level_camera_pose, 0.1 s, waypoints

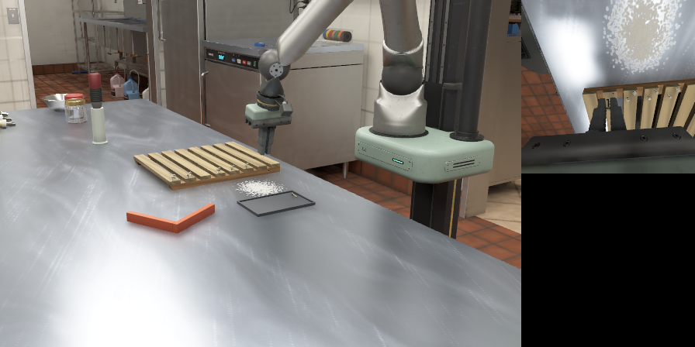R 9 386 1442, -11 98 18, -87 0 -50, 6. Base. Camera 455, 0 30 95, 100 0 0
R502596610489598518413500450006 B500500500

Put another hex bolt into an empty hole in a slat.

R501599614486596524414500450006
